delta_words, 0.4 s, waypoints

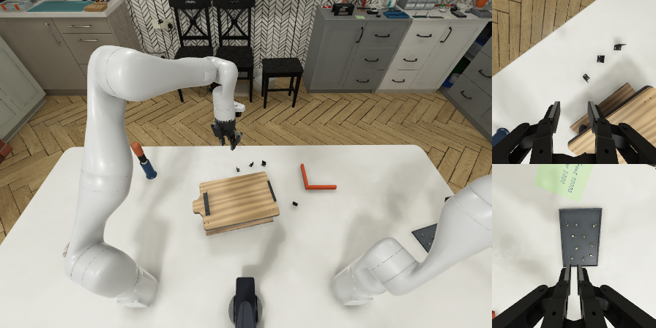R 686 704 322, 0 100 -1, 26 -1 -96, 9. L -75 654 646, 0 100 1, 86 0 -52, 43. Camera 1581, 0 77 63, 100 0 0

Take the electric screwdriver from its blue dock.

R right 3 down 21 near 6 ccw 26 open 1 L left 79 up 63 near 7 ccw 1 open 10
